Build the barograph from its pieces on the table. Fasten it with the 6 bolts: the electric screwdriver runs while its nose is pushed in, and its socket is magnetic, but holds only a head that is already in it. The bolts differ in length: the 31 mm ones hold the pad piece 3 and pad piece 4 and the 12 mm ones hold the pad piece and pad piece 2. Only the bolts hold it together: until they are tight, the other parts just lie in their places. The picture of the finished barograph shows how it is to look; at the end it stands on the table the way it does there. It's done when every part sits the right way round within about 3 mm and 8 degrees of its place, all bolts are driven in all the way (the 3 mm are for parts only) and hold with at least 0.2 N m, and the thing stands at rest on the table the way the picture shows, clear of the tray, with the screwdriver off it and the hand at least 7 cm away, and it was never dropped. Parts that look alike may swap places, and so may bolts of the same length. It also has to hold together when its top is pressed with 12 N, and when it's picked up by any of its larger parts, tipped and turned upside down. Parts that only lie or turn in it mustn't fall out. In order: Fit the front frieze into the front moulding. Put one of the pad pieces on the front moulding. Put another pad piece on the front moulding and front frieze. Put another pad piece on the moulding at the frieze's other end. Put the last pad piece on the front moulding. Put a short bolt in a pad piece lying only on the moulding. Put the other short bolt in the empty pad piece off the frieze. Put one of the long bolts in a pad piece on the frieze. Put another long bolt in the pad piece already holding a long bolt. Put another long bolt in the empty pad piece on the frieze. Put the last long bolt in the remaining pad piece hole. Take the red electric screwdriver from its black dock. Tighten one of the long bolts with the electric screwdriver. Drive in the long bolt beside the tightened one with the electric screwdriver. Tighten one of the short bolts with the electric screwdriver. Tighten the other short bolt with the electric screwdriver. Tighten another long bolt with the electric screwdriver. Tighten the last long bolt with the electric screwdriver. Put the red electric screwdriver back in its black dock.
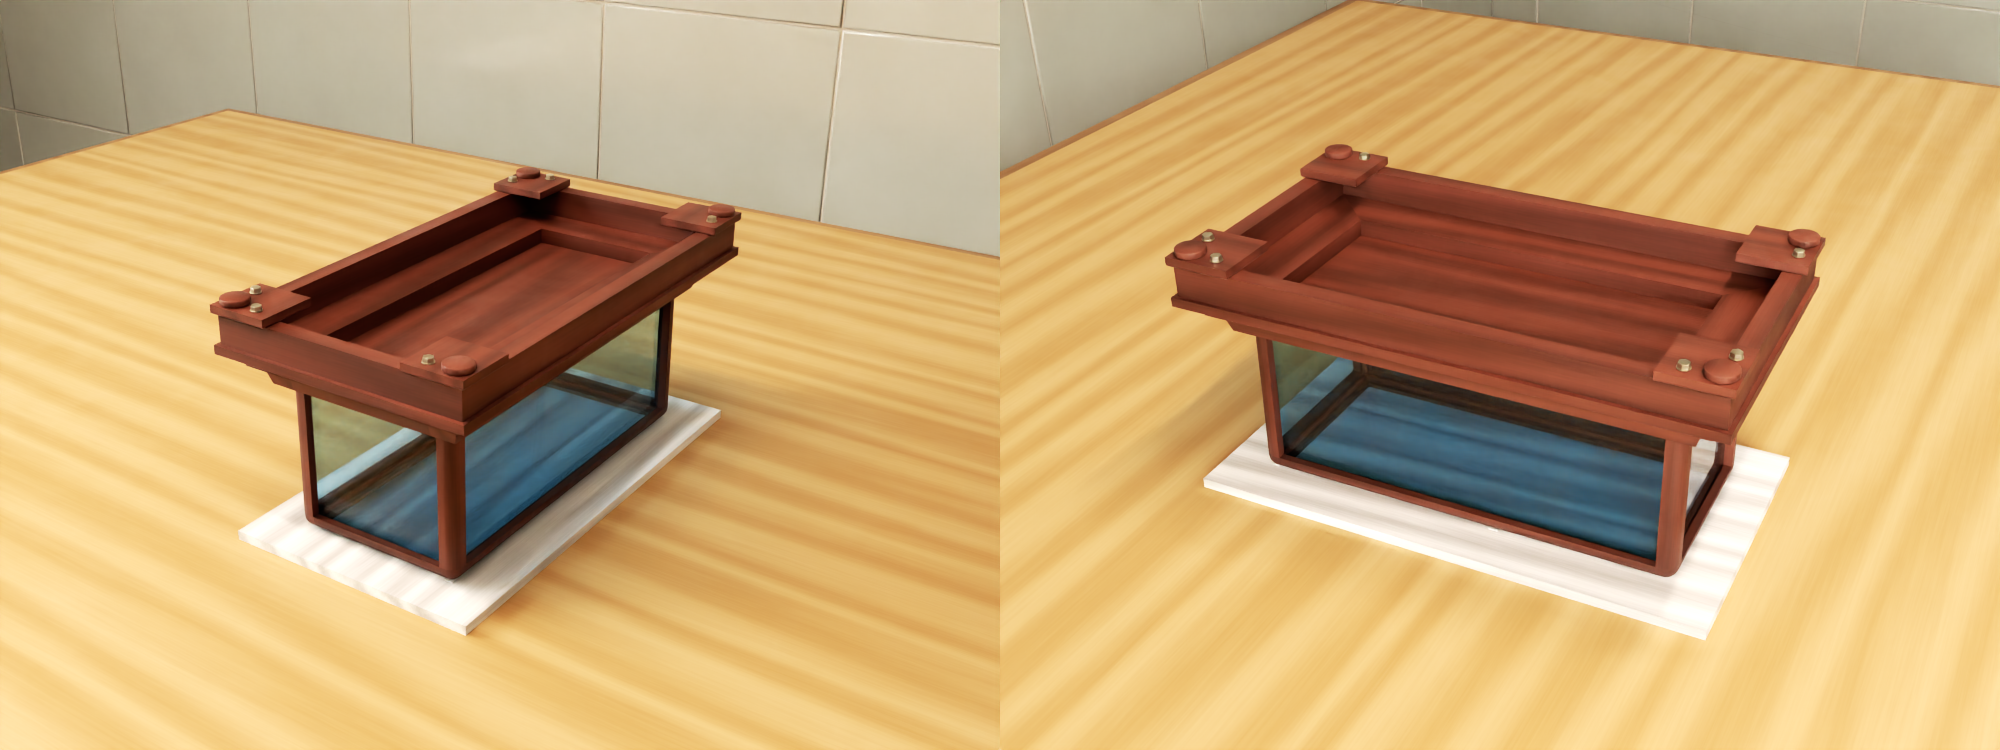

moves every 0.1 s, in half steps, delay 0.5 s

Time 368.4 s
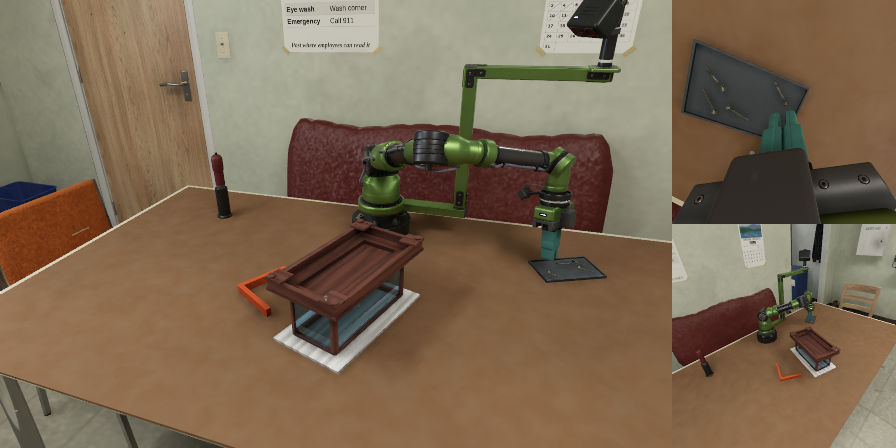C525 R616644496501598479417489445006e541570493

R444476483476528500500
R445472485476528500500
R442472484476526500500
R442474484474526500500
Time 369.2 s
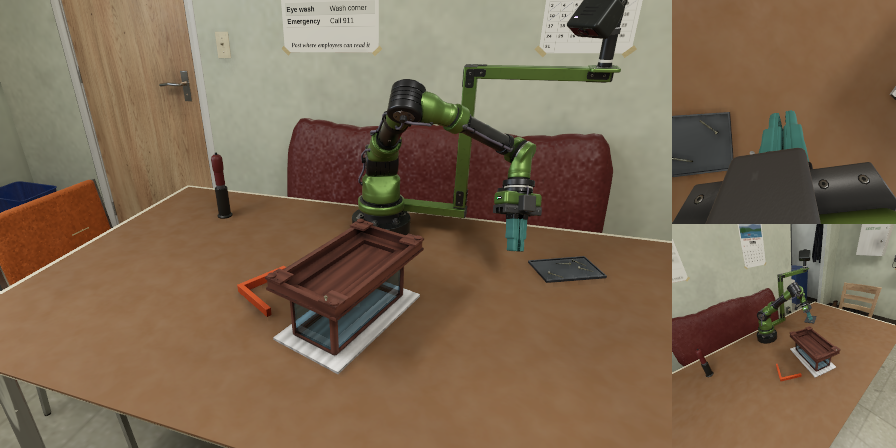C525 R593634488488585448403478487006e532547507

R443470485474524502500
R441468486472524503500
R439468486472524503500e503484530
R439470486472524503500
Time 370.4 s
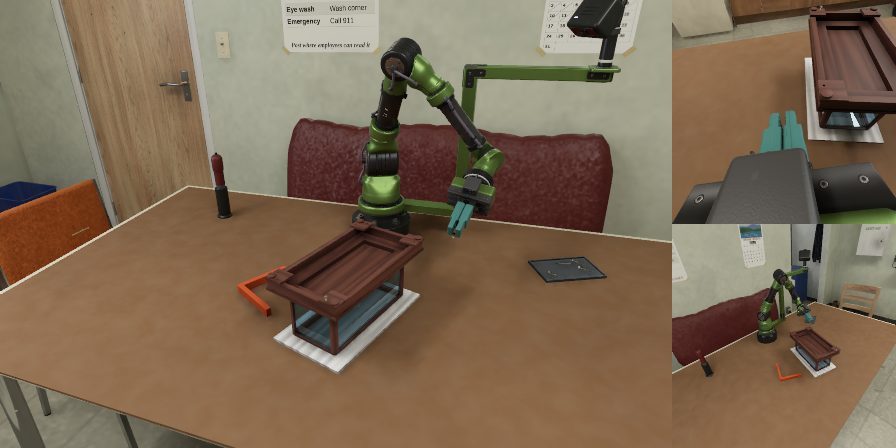C525 R551614476446539425417490555006e533532528

R472516493489506504500e504518467
R487524494
R493518497
hold
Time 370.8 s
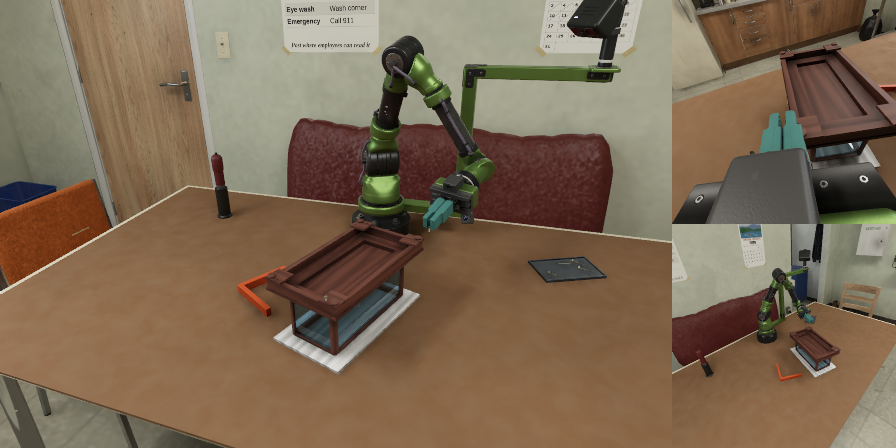C525 R539608473434523428426498567006e534532529

hold
hold
hold
hold
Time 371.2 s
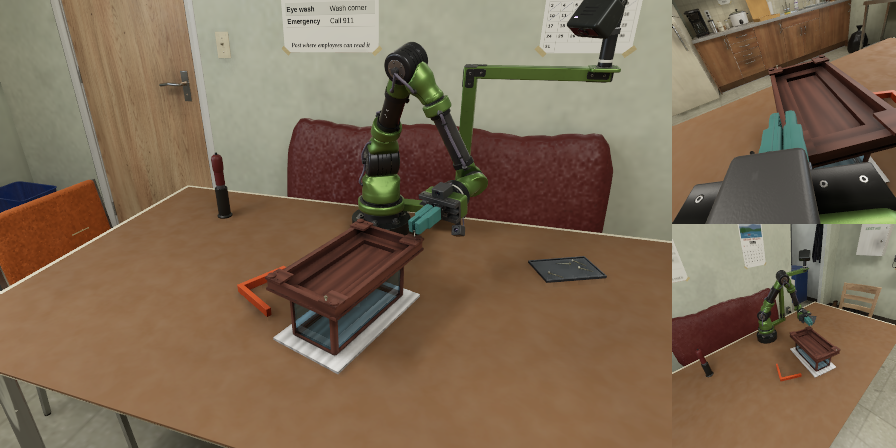C525 R534611472431516430429501570006e535536523

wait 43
R502502500
R502504498e498506488
R501506496498500500500
Re495510485
R502502500
hold
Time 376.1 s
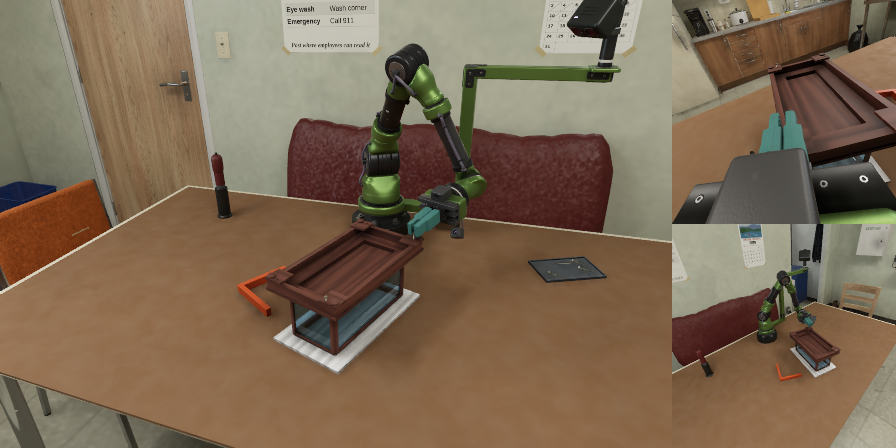C525 R534612472431516429429501570006e535536523

hold
hold
hold
R500502500
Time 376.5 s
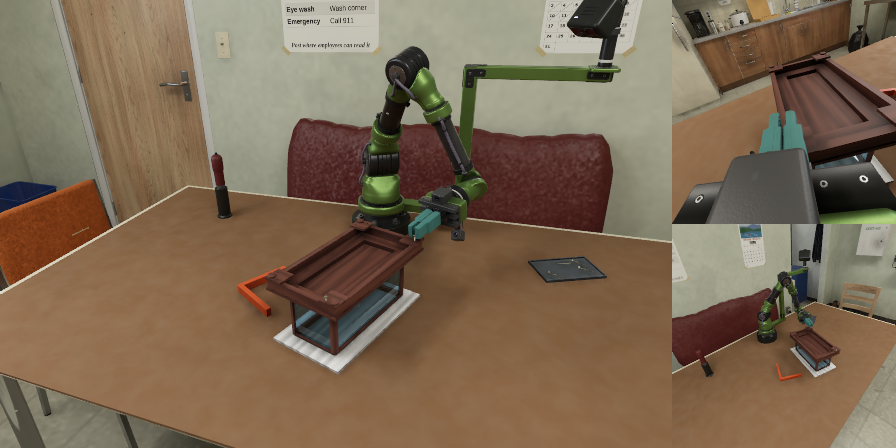C525 R534612471431516429429502570006e534537520

R500506500
R500506500
hold
hold
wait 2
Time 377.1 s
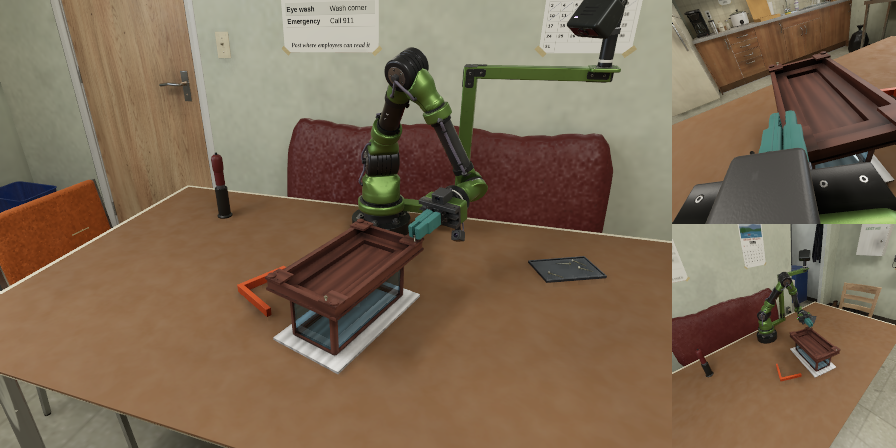C525 R534613471431515429429502570006e535538519

hold
R500502500
R500504500
R500504500e513498506
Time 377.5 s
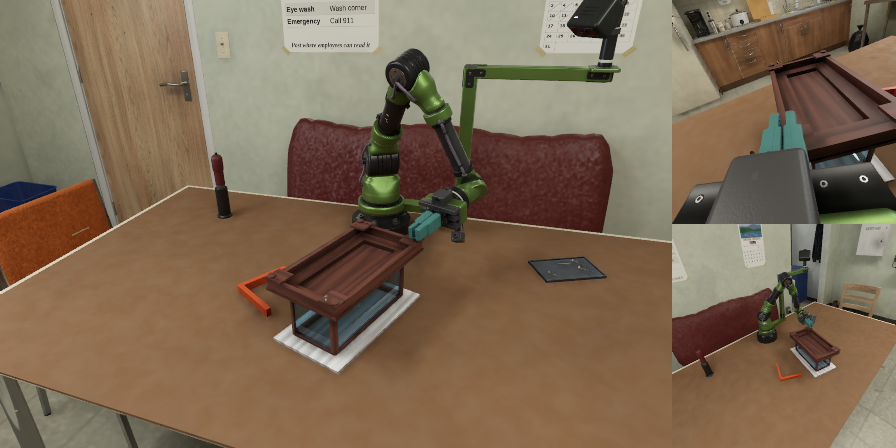C525 R534614471431516429429502570006e535538519

hold
hold
R500502500
hold
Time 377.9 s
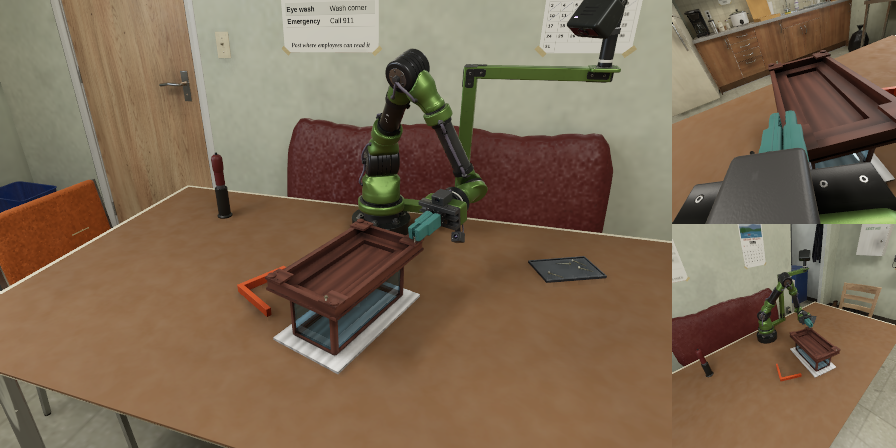C525 R534614471431516429429502570006e535538519

hold
R500500500500500500514
R500500500500500500506
hold
hold
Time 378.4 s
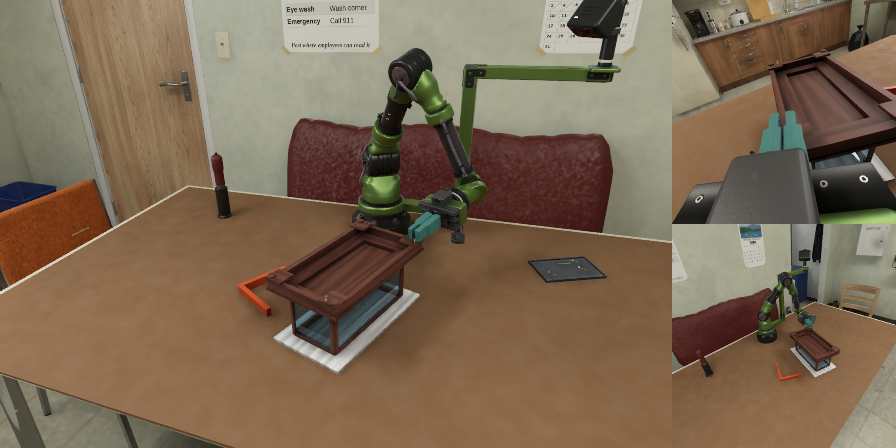C525 R534614471431516429429502570006e537538520

hold
hold
hold
hold
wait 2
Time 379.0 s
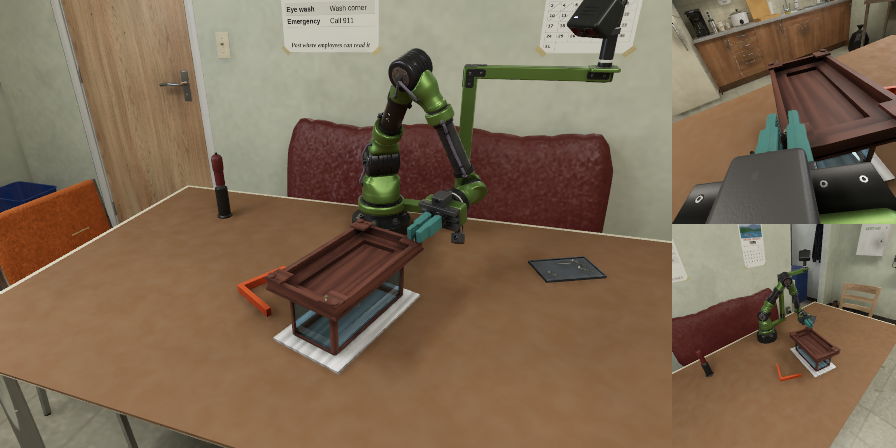C525 R534614471431516429429502570012e537538520

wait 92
R502498502
R507490507
R516484511500500498503
R528484511500500488500
R538486508498500478500
R539494503499502472500
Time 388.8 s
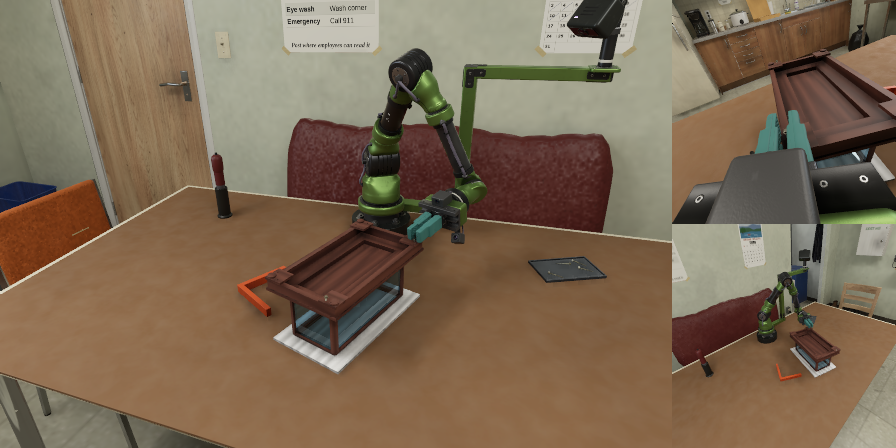C525 R535614472431516429429502570012e537538520

R540502497500502465495
R543504493500504464500
R546504494500506464500
R544506496502506463505
